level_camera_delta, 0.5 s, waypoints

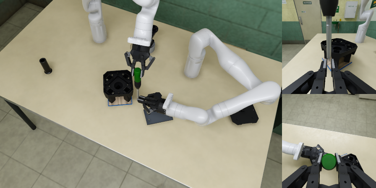R -10 864 642, -13 85 -51, -97 1 26, 31. L 12 1087 627, -88 20 43, 43 0 90, 10. Camera 1987, 0 85 52, 100 -1 0

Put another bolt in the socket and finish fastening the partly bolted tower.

R493491503500500500469 L527514484477505486500
